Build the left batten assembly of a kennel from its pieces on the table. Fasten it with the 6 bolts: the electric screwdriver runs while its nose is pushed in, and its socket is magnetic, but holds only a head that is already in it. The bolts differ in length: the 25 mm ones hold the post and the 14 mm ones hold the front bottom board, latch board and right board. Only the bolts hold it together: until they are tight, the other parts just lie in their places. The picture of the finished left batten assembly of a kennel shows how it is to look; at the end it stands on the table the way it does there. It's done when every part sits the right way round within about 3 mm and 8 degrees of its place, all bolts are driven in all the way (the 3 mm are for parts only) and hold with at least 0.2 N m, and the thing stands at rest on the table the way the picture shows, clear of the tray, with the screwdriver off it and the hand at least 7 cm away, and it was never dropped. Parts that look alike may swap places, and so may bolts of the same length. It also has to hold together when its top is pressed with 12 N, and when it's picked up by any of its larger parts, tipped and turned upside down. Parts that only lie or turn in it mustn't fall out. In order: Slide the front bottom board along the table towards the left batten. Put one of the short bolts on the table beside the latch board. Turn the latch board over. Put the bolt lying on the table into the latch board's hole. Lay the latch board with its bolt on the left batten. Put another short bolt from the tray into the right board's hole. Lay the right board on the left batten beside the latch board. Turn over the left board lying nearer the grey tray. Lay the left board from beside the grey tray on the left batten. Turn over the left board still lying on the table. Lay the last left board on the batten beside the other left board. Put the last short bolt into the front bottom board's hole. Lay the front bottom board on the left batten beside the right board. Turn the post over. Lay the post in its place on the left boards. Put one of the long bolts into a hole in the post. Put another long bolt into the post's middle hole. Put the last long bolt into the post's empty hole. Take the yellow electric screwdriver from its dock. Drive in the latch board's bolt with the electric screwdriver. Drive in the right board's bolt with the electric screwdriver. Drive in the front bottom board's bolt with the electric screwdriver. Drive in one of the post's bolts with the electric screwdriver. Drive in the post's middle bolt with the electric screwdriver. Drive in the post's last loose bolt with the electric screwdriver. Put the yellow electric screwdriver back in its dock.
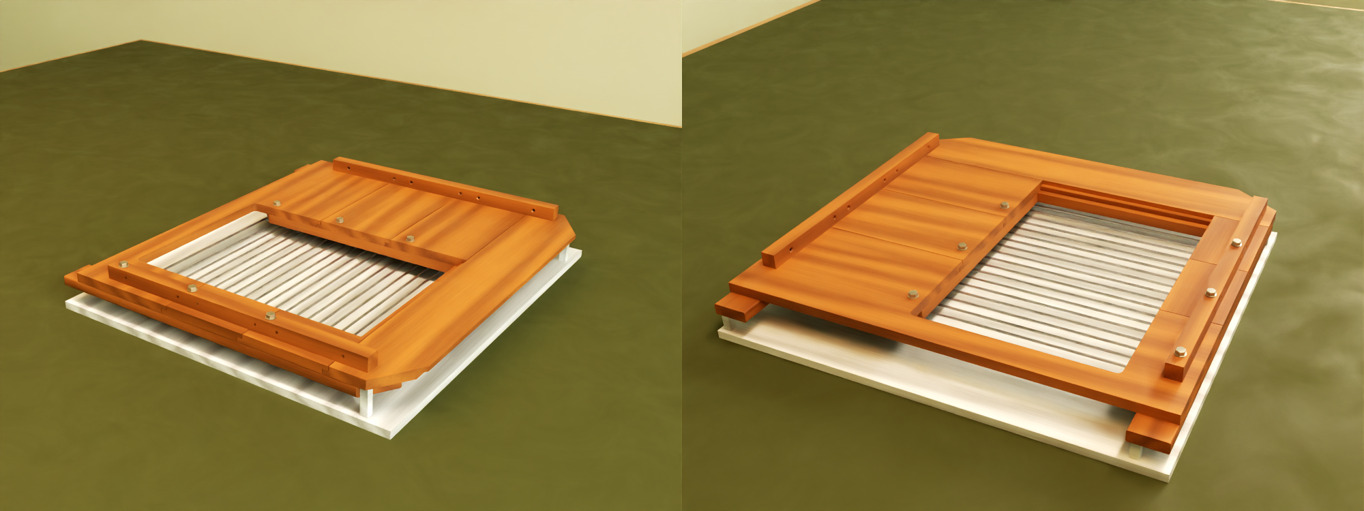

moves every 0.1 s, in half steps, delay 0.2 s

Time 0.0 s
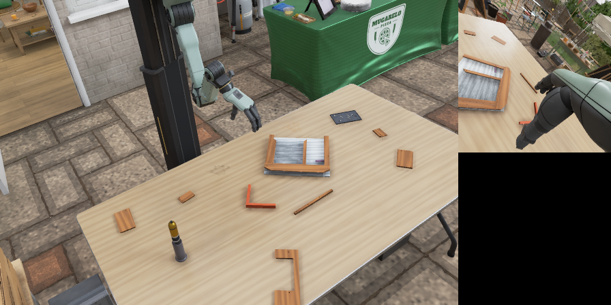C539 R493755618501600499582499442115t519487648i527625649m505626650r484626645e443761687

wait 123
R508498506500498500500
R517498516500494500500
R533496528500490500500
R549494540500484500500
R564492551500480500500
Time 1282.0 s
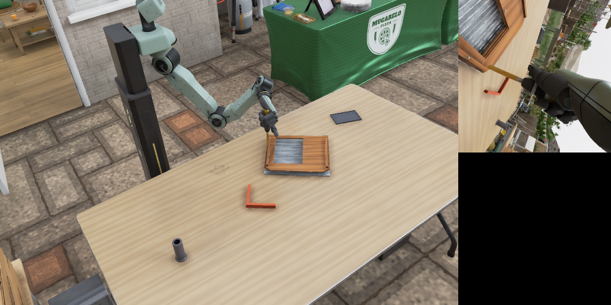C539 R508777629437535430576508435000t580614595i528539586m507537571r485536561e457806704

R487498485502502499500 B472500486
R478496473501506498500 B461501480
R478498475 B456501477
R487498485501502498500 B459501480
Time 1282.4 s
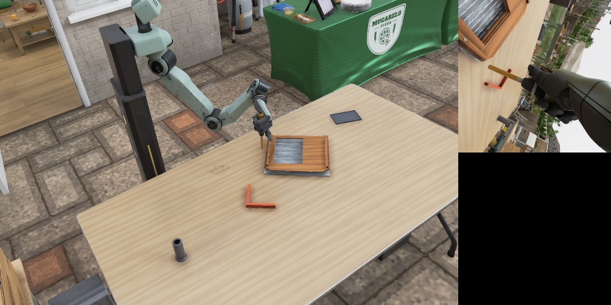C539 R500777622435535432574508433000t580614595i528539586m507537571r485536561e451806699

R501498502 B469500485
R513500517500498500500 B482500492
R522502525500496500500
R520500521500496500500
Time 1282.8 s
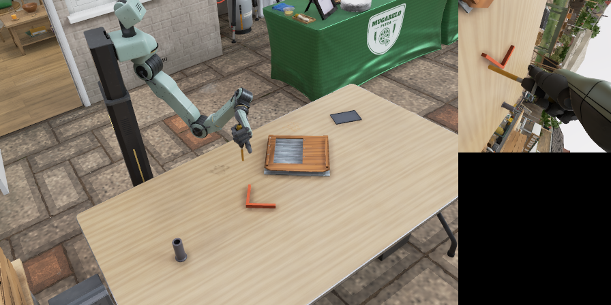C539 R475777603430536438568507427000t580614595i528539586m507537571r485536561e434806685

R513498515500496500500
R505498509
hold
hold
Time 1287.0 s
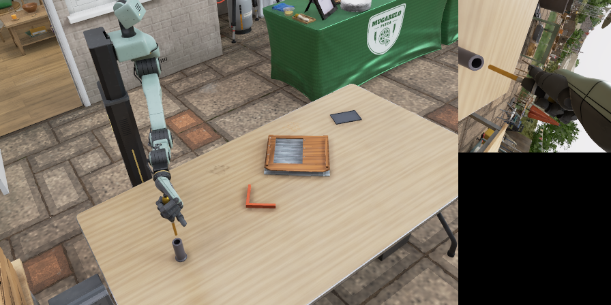C539 R411769488456536417589507456000t580614595i528539586m507537570r485536561e393777623

R502498501
hold
hold
hold
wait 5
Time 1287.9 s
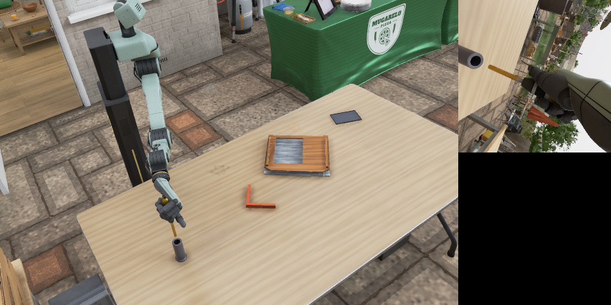C539 R411770488457536417590506457000t580614595i528539586m507537570r485536561e392777623

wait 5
R501500502502500499500
R501504502
R500510500
R500520500502500501500
R500526500
R500530500
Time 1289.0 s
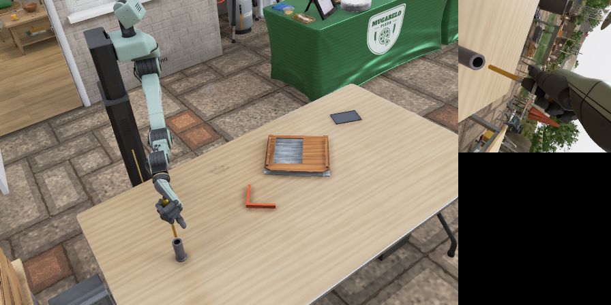C539 R411772488457536417590507457000t580614595i528539586m507537570r485536561e392777623

R500536500500498500500
R499542502
R499548502
R501552502
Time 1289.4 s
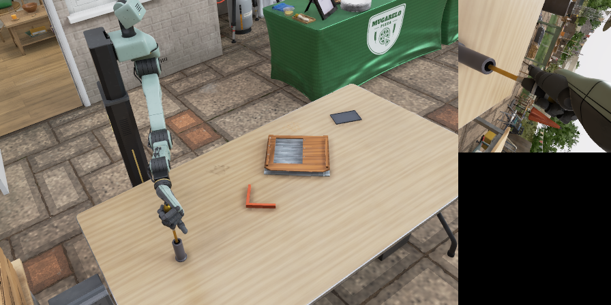C539 R411780487457536417590508457000t580614595i528539586m507537570r485536561e392779625

R500552500
R501554502
R501548502
R502538501
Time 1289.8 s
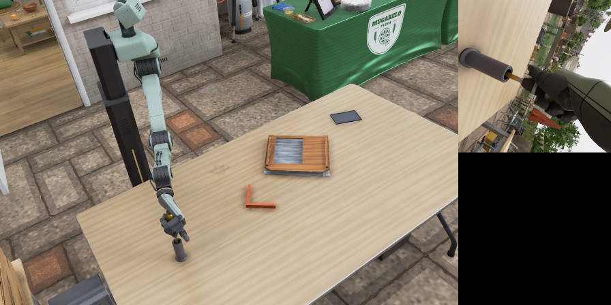C539 R411791487457536417590508457000t580614595i528539586m507537570r485536561e392783627

R501530502
R499522502
R499514502
R500506500
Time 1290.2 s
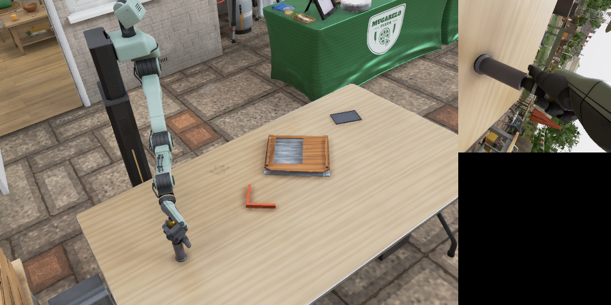C539 R411800488457536417590508457000t580614595i528539586m507537570r485536561e391785628

R500504500
hold
hold
hold
hold
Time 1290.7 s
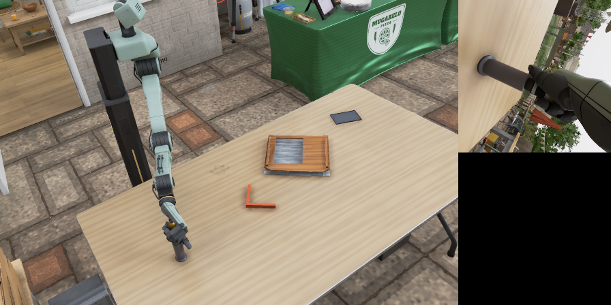C539 R411801487458536417590507457000t580614594i528539586m507537570r485536561e391785629

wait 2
R501502502m500502496r500502497
Ri500504506m500503511r500502511
Ri501525525m500518540r500513539
Ri502546536m500550558r499541558
Ri502548526m500556544r498553549
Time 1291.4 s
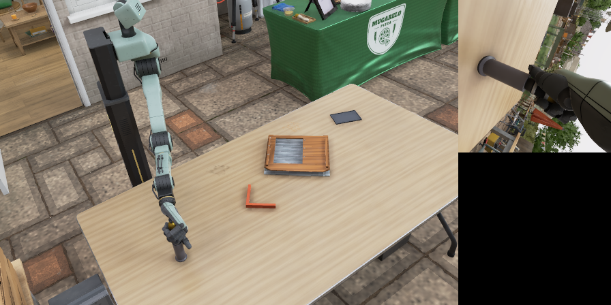C539 R411802488458537417590508457000t579615594i528541591m506538577r485536568e391785629

Ri501531512m500543518
Ri501513504m500521506r499519507
Ri501507502m500509503r499509501
hold
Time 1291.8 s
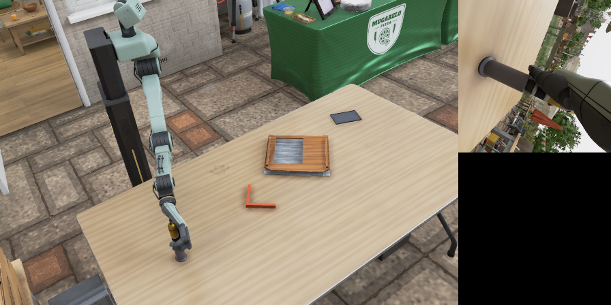C539 R412802488458537417590508457000t579615595i530592624m507595630r483588626e391786629

R503500497
R510500493r500501500
R520500488
R527500486
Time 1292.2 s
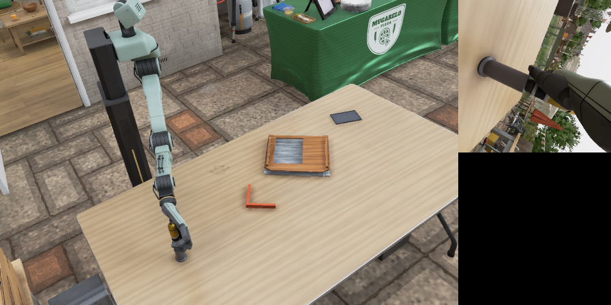C539 R412802487458537417590508457000t579614595i531597625m507601633r482594626e391785629

R531498493
R535496505
R533488522
R530480539
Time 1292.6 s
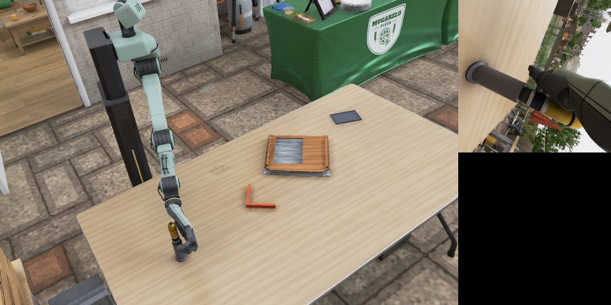C539 R418802485457536417590508457000t579614595i531597625m507601633r483594626e394781626

R529478550
R527476551
R529478550
R529478550
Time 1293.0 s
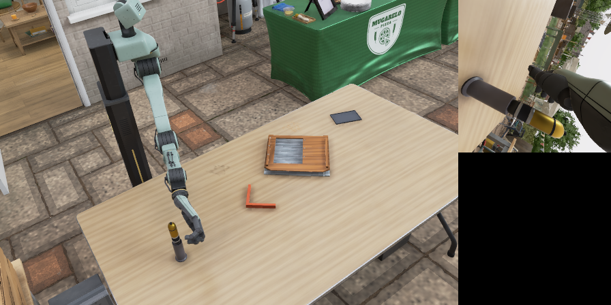C539 R425798494458536417590508458000t579614595i531597625m507601633r483594626e397787632

R526468549
R525454545
R519436538
R517424533
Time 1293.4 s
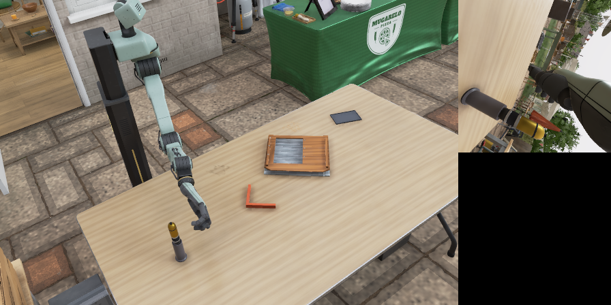C539 R430793504458536417590508458000t579614595i531597625m507601633r483594626e400794638

R513432525
R507452517
R504474507
R502490501
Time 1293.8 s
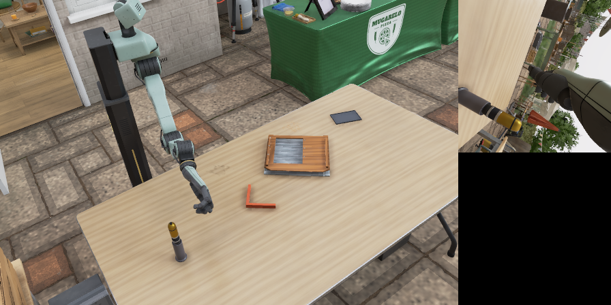C539 R434777512458536417590508458000t579614595i531597625m507601633r483594626e403793639

R500498500
hold
hold
hold
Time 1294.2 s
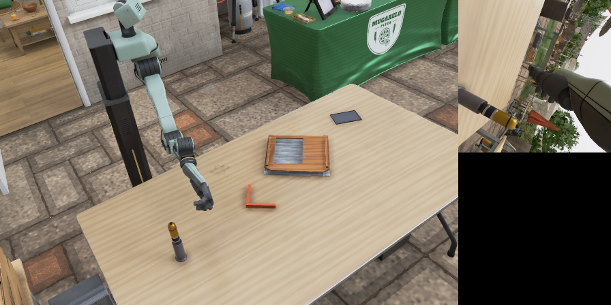C539 R435775512458536417590508457000t579614595i531597625m507601633r483594626e404792638

hold
hold
hold
hold
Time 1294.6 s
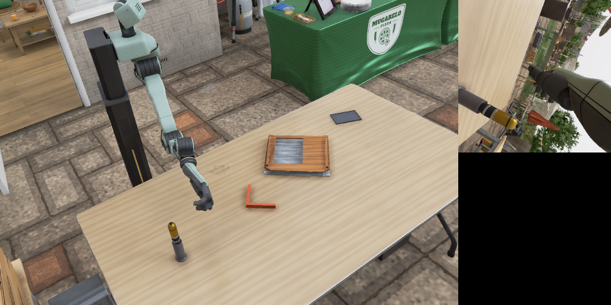C539 R434775512458536417590508457000t579614595i531597625m507601633r483594626e404792638

hold
hold
hold
hold
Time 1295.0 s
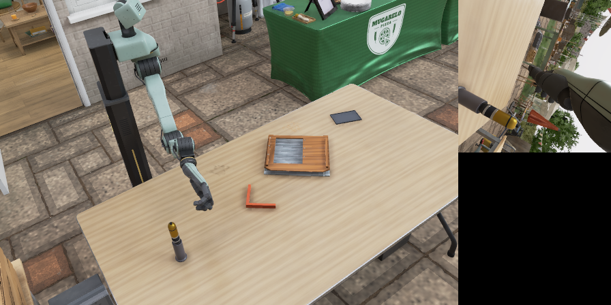C539 R434775512458536417590508457000t579614595i531597625m507601633r483594626e404792638

done
